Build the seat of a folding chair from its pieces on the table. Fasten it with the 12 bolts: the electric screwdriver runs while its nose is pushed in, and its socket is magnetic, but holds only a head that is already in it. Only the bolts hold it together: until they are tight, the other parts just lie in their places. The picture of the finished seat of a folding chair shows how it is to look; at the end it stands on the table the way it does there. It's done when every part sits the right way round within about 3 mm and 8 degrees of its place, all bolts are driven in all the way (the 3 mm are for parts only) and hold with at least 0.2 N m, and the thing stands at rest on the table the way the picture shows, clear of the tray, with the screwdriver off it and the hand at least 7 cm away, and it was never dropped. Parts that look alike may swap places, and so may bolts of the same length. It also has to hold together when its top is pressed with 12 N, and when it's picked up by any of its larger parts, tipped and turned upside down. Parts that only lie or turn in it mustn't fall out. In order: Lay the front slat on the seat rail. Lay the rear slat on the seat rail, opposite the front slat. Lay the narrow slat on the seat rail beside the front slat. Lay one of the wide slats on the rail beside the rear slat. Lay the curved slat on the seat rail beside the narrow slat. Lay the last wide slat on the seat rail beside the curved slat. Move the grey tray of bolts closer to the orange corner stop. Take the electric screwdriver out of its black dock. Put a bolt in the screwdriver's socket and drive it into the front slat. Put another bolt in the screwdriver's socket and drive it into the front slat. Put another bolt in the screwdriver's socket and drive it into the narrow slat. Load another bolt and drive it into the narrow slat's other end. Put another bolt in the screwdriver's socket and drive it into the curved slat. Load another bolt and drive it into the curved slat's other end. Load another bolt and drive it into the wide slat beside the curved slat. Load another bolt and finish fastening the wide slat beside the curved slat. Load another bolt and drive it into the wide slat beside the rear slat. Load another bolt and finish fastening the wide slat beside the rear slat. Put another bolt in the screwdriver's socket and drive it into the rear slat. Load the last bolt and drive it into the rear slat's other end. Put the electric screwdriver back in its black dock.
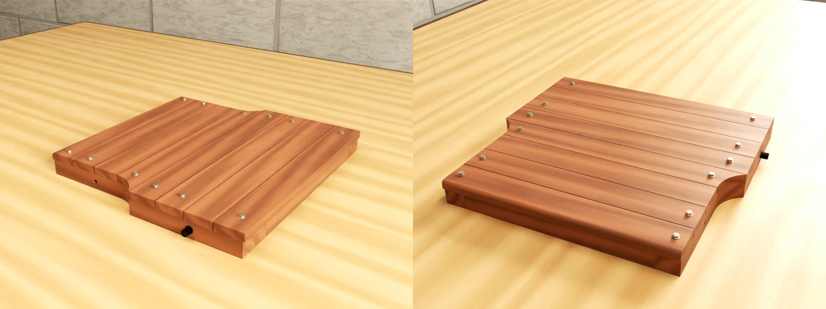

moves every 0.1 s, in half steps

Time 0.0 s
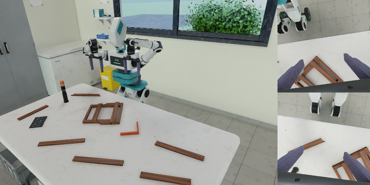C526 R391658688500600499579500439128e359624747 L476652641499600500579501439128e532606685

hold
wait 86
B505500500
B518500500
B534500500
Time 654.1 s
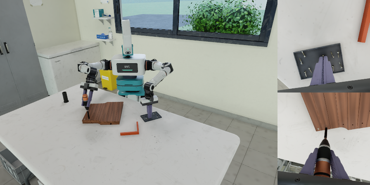C526 R389684566479584449593500462036e366640664 L509722580500600501406500467002e550643641

hold
R500510500
L498500500
R498510500 L498492500
R498510498 L500472498
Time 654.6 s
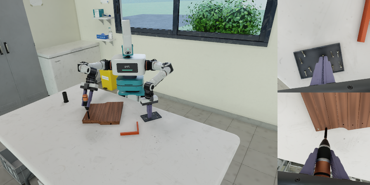C526 R389685566480584449593500462036e366641664 L508721580500600501406500467002e550642641

L502444498
L500432498
L500440500
L500460500
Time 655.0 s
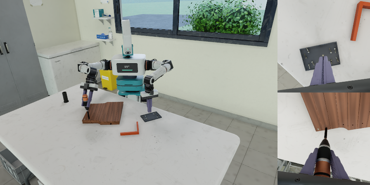C526 R389685566480584450593500462036e366641664 L509708580499600501406500467002e550637642

hold
L500496498
hold
hold
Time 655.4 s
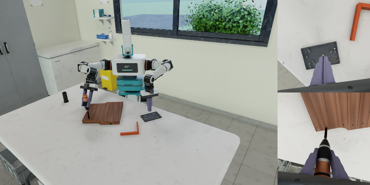C526 R389685566480584450593500462036e366641664 L509707580500600501406500467002e550636643

hold
hold
hold
hold
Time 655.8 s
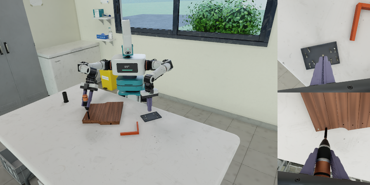C526 R389685566480584450593500462036e366641664 L509707580500600501406500467002e550636643

hold
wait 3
L498502500500502500500
R500508500 L488502505500508504500
L475502511500516508500
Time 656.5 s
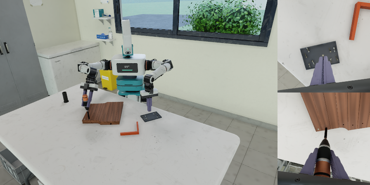C526 R389685566480584450593500462036e366641664 L508707580499600501405499470002e550636643

L457498516499528512500
R500510498 L439496521501538516500
L429500526499546520500e500504498
L422502528497550522500
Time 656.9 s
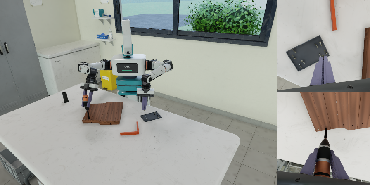C526 R389685566479584450593500462036e366641664 L496707585488599502401488496002e551637643

R500510500 L422502528495550524500
L420502528493548524500
L422500528491548524500
L422500528489548523500
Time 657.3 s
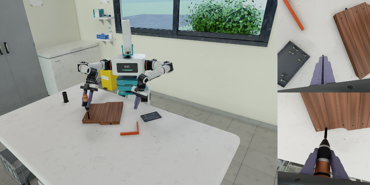C526 R389685566479584449593500462036e366641664 L479707591472596504410472533002e551641642

L422498528487548525500
L422498528485548525500
L422496528483546525500
L424496528481544525500
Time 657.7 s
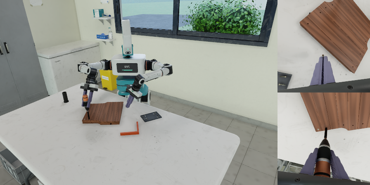C526 R389685566479584450593500462036e366641664 L462706597457590506434464566002e550646640

L424496528479544525500
L424496528479542525500
L424494528477542527500e488522493
L426494528475540527500
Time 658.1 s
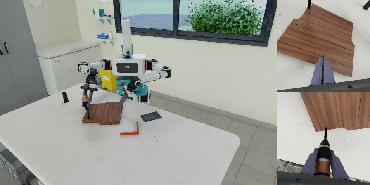C526 R389685566479584450593500462036e366641664 L445705604443582508466468589002e547651639

L426496530473538527500
R500510500 L424500530471538526500
L426498528469536526500
R500510500 L435500525471532524500
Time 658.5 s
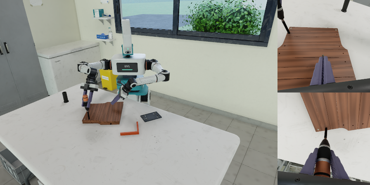C526 R389686566479584449593500462036e366640664 L429704610430571509498486599002e543659638

L449512519477524519500
L463524512485516513500
L480534505492510508500
R500510500 L492538500
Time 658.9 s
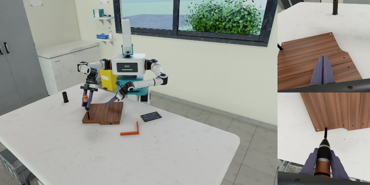C526 R389686566479584449593500462036e366640664 L421709613424565511513499599002e540666637

L498532498
L500522498
L500514498
R500510498 L500510498
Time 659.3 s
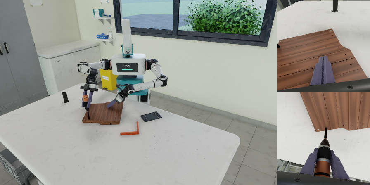C526 R389686566479584449593500462036e366641664 L420713613424564511514499599002e539669638

hold
hold
R500510500500500500500
hold
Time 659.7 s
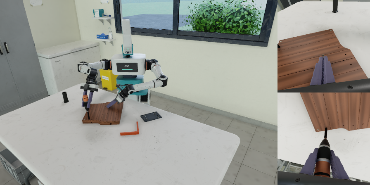C526 R389686566479584449593500462036e366641664 L420713613424564511514499599002e539669638

hold
hold
hold
R498510500
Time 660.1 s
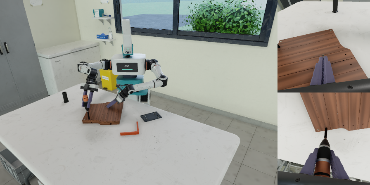C526 R389686566479584449593500462036e366641664 L420713613424564511514499599002e539669638

hold
hold
R500510498
hold
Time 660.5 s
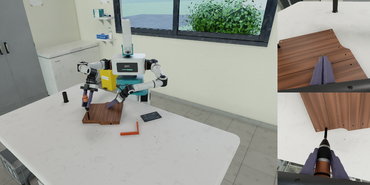C526 R389686566480584449593500462036e366641664 L420713613424564511514499599002e539669638

hold
hold
hold
hold
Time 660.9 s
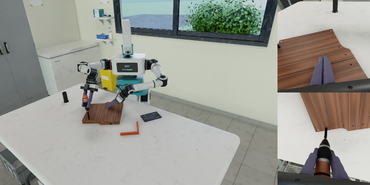C526 R389686566480584449593500463036e366641664 L420713613424564511514499599002e539669638

hold
hold
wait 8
R500512500
hold
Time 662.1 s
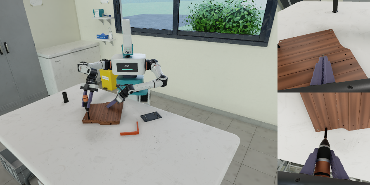C526 R389686566479584449593500462036e366641664 L420713613424564511514499599002e539669638

R498512500
R498512500
hold
hold
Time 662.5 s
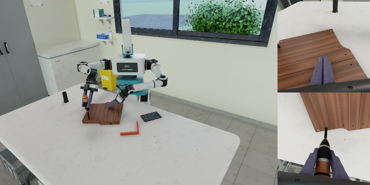C526 R389686566480583449593499462036e365641664 L420713613424564511514499599002e539669638

hold
hold
hold
hold
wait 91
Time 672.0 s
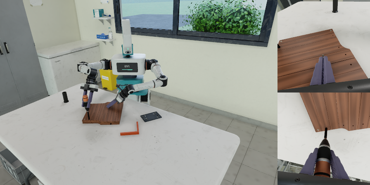C526 R389686566480583449593499462036e365641664 L420713613424564511514499599002e539669638

hold
hold
hold
hold
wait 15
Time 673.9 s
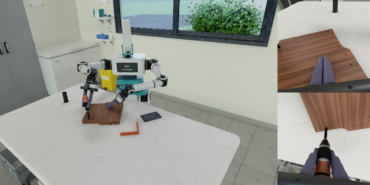C526 R389686566480583449593499462036e365641664 L420713613424564511514500599002e539669638

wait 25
R500510500
R500508500
R500506500
R500504498
hold
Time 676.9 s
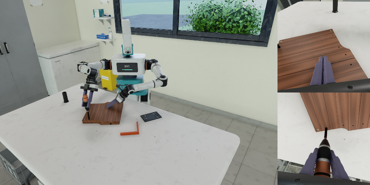C526 R389686566479584449593500462036e366641664 L420713613424564511514499599002e539669638

hold
hold
R500508500
R500510500
R500514498
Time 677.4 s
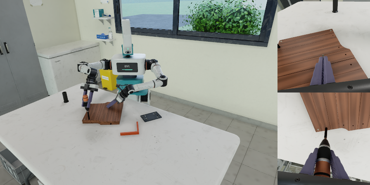C526 R389686566479584449593500462036e366641664 L420713613424564511514499599002e539669638

R500514498
R500514498
hold
hold
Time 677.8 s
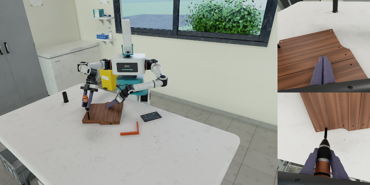C526 R389686566479584449593500462036e366641664 L420713613424564511514500599002e539669638

hold
hold
hold
hold
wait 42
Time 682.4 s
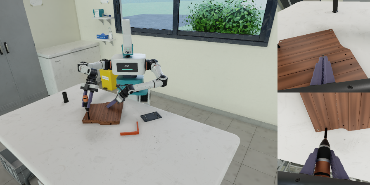C526 R389686566479584449593500462036e366641664 L420713613424564511513500599002e539669638

hold
hold
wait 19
R500510498
R500506498
